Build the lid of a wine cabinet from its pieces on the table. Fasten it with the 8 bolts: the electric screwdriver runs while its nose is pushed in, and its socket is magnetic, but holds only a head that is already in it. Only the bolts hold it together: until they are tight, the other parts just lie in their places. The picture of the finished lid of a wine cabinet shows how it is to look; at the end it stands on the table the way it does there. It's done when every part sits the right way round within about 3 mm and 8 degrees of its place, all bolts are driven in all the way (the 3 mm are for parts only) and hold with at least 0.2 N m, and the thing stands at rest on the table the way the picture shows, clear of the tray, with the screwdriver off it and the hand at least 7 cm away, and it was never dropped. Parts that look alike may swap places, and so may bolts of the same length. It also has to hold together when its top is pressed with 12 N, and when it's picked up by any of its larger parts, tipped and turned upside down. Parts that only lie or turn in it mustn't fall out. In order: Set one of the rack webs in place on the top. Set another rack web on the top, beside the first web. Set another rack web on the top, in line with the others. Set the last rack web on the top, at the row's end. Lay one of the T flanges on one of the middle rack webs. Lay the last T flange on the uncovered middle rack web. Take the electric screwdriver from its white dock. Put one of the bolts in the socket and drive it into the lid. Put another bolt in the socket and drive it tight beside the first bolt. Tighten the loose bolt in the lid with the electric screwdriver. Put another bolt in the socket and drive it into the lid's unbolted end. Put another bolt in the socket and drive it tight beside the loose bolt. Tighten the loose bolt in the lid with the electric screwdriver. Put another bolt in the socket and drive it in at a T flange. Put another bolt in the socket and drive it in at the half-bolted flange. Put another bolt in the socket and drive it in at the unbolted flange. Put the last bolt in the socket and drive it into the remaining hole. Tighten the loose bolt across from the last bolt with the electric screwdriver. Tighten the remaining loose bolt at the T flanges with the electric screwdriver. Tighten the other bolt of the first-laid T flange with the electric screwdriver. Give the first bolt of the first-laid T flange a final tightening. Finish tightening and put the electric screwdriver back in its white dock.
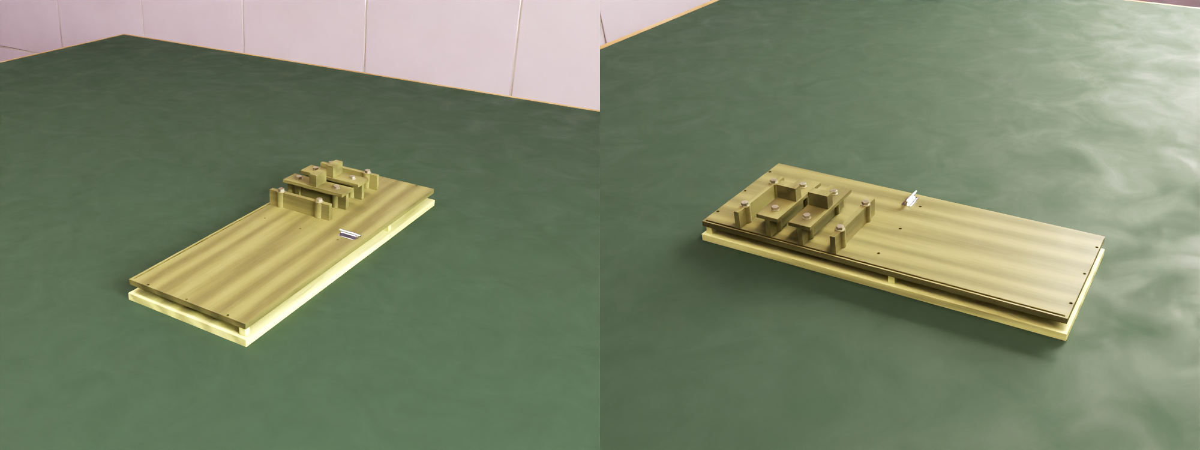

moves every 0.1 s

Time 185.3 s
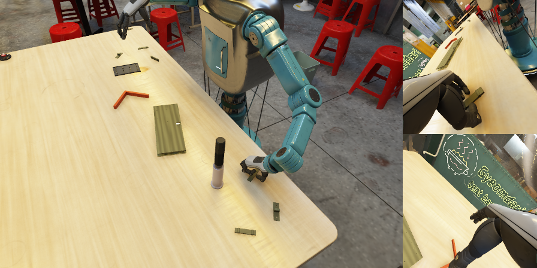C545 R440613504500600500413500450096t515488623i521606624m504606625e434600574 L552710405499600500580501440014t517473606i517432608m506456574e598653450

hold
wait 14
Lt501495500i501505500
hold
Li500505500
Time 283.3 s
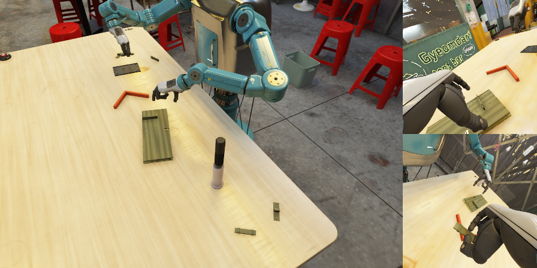C545 R408667558500600500550500413004t518533607i519558608m506545563e428651629 L463676481477594526597519516052t516499625i515407626m506457574e567637450

hold
hold
hold
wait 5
R500501499
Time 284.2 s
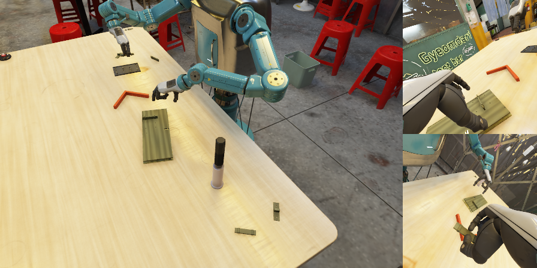C545 R408667558500600500550500413004t518533607i519558608m506545563e428651629 L463676481477594526597519516052t516499625i515407626m506457574e567637450

R500506494
R500512486
R500519475
R499525466500499500500
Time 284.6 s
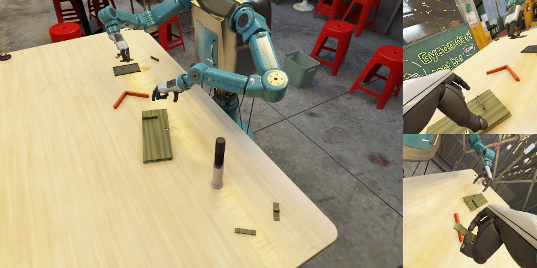C545 R408673551501600500550500413004t518533607i519558608m506545563e428652625 L463676481477594526597519516052t516499625i515407626m506457574e567637450

R499529459
R498530456
R497531460500499501500
R497533467
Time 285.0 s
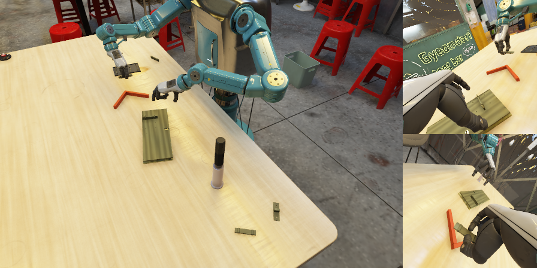C545 R407686534501600501551500414004t518533607i519558608m506545563e430653611 L463676481477594526597519516052t516499625i515407626m506457574e567637450

R498533477
R499531485499500501500
R499525493
R499519498
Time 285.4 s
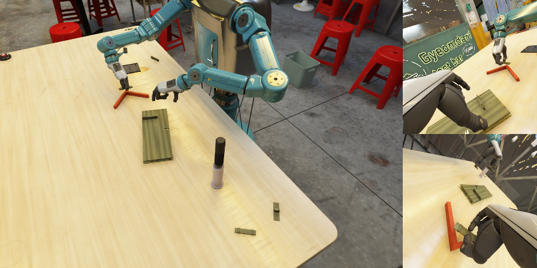C545 R406698529501600500552500414004t518533607i519558608m506545563e433654604 L463676481477594526597519516052t516499625i515407626m506457574e567637450

R499510500
hold
hold
R500500501
hold
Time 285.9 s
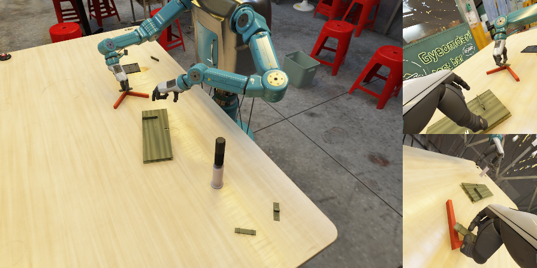C545 R406700529500600500552500414004t518533607i519558608m506545563e433654604 L463676481477594526597519516052t516499625i515407626m506457574e567637450

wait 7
Rt500505497
hold
hold
hold
hold
R500501500
R499506500
R499512501500501500500
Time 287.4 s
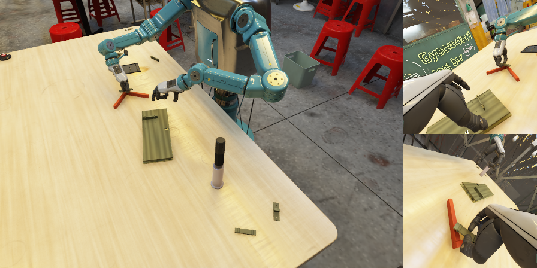C545 R406701529500600500551500414004t518533607i519558608m506545563e433655604 L463676481477594526597519516052t516499625i515407626m506457574e567637450

R499513501
R500511501
R500507501
Rt500504498i500496498
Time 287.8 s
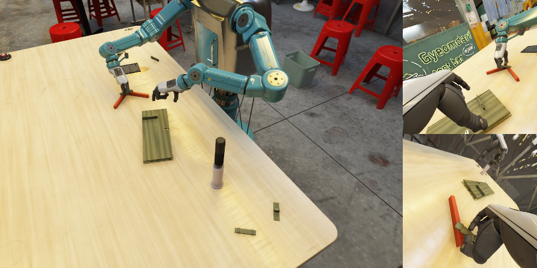C545 R406704529500600500551500414004t517533606i518559608m506545563e434655603 L463676481477594526597519516052t516499625i515407626m506457574e567637450

Rt500501500i500498500
Rt500499501i501500500
R500503501501501500500t500498501i500501500
Rt500497501i500502500
Rt500497500i499503500
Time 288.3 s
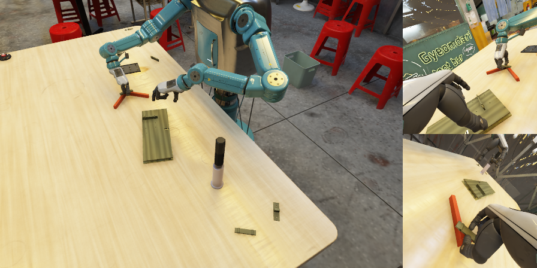C545 R406705529500600500550500413007t518531607i518561608m506545563e434656604 L463676481477594526597519516052t516499625i515407626m506457574e567637450

R500501500t500494500i499506500m500500501
Rt500491501i499509500m500499505
Rt499493501i499507500m500500506
R500500500t499495500m500500506
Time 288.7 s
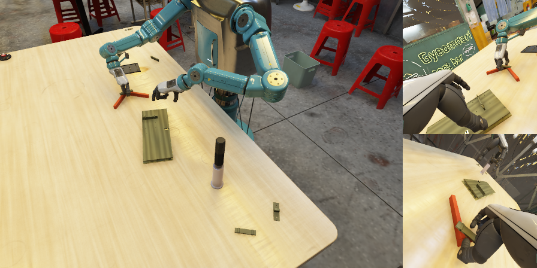C545 R406705529500600500550500413019t517523607i517569608m506544568e434656604 L463676481477594526597519516052t516499625i515407626m506457574e567637450

R500499500m500500506
R500494500m500499505
R500487500t500501500
R500482500t500502500m500500502
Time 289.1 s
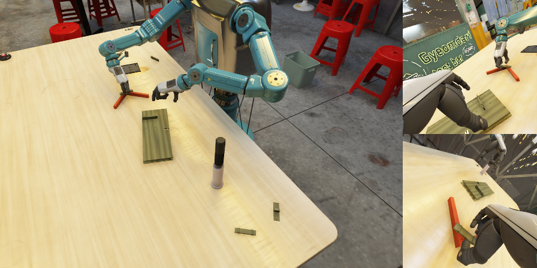C545 R406702529500600500550500413020t517522607i517570608m506543573e434655604 L463676481477594526597519516052t516499625i515407626m506457574e567637450

R500480500t500502500
R500486500
Rt500501500
hold
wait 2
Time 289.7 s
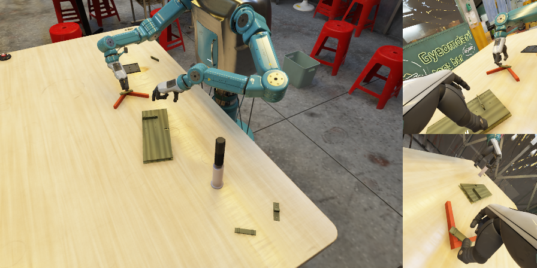C545 R406697529500600500550500413018t517524607i517570608m506544574e433654605 L463676481477594526597519516052t516499625i515407626m506457574e567637450

hold
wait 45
R500498500 L499500501t500503500i500497500
R500491500 L495501504501499500500
R500482501500501500500 L490503508502499500500
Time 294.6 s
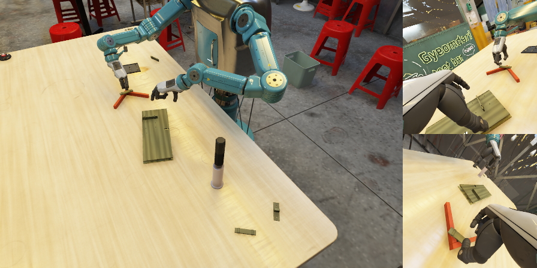C545 R406695529500600500550500413018t517524607i517570608m506544574e432654605 L461677482477594526597519517056t515502625i515404626m506457574e566638451

R500473506500505499500 L482505515503498500500
R501469513500510498500 L475506521505497500500
R504473524500514498500 L468506527506496500500
R507480534499516497500 L464506531507495500500
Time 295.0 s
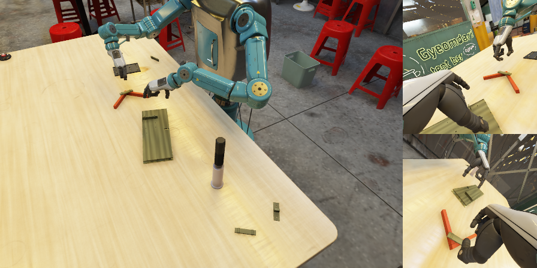C545 R407683536502600500536499407018t517524607i517570608m506544574e431655612 L450679492476592532596517523057t516502625i515404626m506457574e555648454

R508487541499517497500 L463505533508495500500
R508490544500517497500 L463505533508494500500
R508492543500516497500 L463505532509494500500
R507493541500513497500 L462505532509494501500
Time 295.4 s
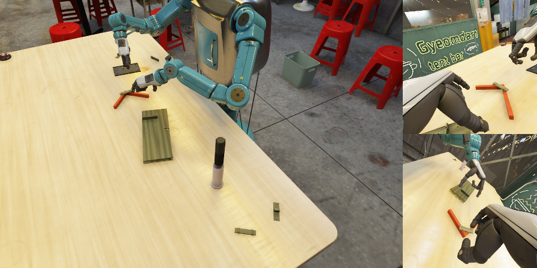C545 R410679554505600498513497401018t517524607i517570608m506544574e435660632 L434681506473587542594513532057t516502625i515404626m506457574e537660463

R506494536500510498500 L462506531509494501500
R506493530500508498500 L462506531510493500500e466513529
R504494523500507498500 L464508530510493500500
R502495516500505499500 L466510529510493501500
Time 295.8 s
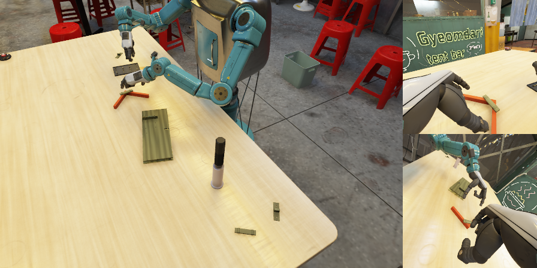C545 R412676566507600497501497400018t517524607i517570608m506544574e438661645 L418684519469580551590508542057t516502625i515404626m506457574e523665476

R501498508 L469514526510493501500
L472516521510493500500
L479519516509494500500
R500500500 L487520511508495500500
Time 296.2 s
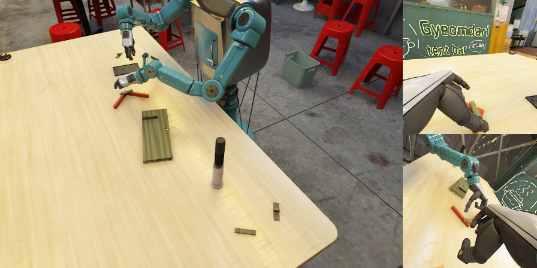C545 R413676567507600497500497400018t517524607i517570608m506544574e439660647 L408690528465573559586501551057t516502625i515404626m506457574e515669488

L494519505505496501500
L497515501
L499509499
L500503500500500500500
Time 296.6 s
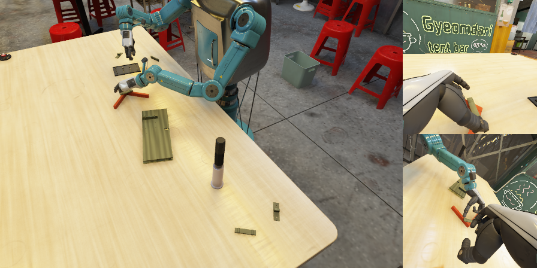C545 R413676567507600497500497400018t517524607i517570608m506544574e439660647 L406695528462571560585500553057t516502625i515404626m506457574e515671492

hold
hold
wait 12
L501503500
L501508501500499500500
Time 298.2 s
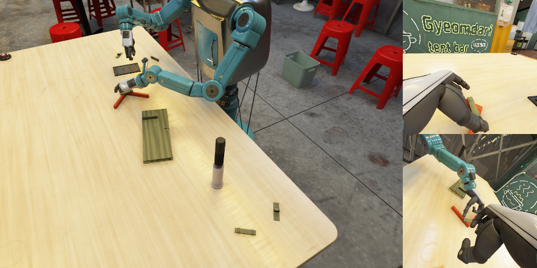C545 R413676567507600497500497400018t517524607i517570608m506544574e439660647 L407696528463571560585500553057t516502625i515404626m506457574e516672492

L501512501
L501512501
L501511501
L500509501
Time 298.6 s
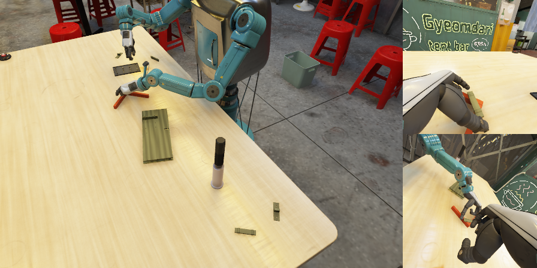C545 R413676567507600497500497400018t517524607i517570608m506544574e439660647 L407701529462571560584500553057t516502625i515404626m506457574e517673493

L500505500
hold
L500501499
hold
hold
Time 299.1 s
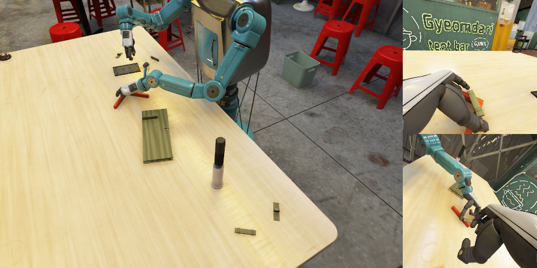C545 R413676567507600497500497400018t517524607i517570608m506544574e439660647 L407702529462571560584500554057t516502625i515404626m506457574e517673494

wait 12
Lt500498500i500502500
Lt500492500i500508500
Lt500490500i500510500
Lt499490500i500510500
Lt499500500i500501500
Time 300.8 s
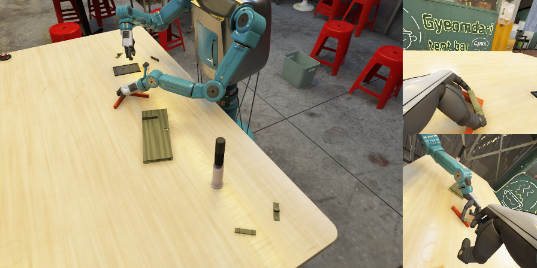C545 R413676567507600497500497400018t517524607i517570608m506544574e439660647 L407702529462571560584500554043t515494625i515413626m506457574e517673494

Lt500496500i500503500m500500498
Lt501493500i501507500m500500497
Lm500500497
Lt500491500i500509500m500500497
Lm500500497
Lm500500497
Li501508500m500500497
Lm500500497
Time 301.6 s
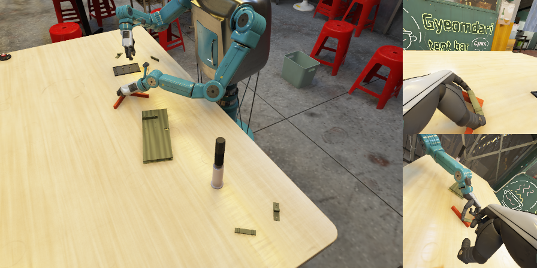C545 R413676567507600497500497400018t517524607i517570608m506544574e439660647 L407702529462571560584500554042t515493625i515414626m506456567e517673494

Lm500500497
Lt501491500m500500497
hold
Lm500499498
hold
Lm500499499
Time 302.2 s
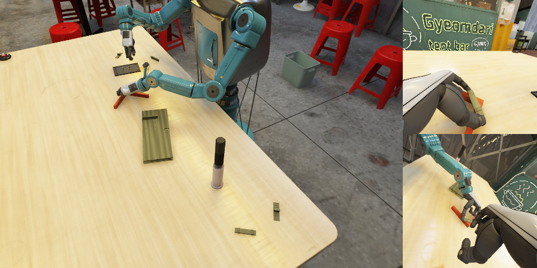C545 R413676567507600497500497400018t517524607i517570608m506544574e439660647 L407702529462571560584500554043t516493625i515414626m506455563e517673494

hold
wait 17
L501493500
L501484500499500499500t501491500e497495493
L502478498493501497500i500508500
